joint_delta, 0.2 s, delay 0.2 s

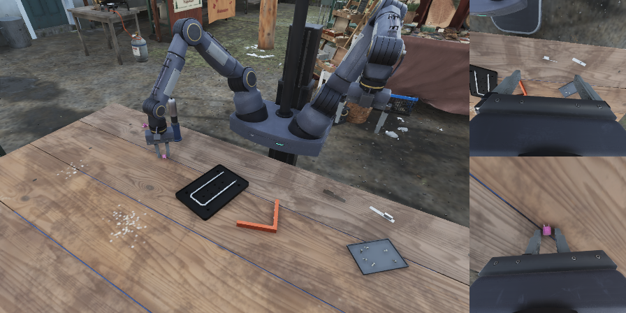R joints 12 40 -11 93 -17 42 -54, 480 -363 779, 0 0 -100, 72 -70 0, 28. L joints 6 -13 -1 108 -20 83 -5, 297 332 1057, 0 0 -100, 0 100 0, 110. Torso joints 455. Base. Camera 1104 316 1474, -69 -36 -63, -48 88 2

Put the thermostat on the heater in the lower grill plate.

R500500500498500502500472 B500500500
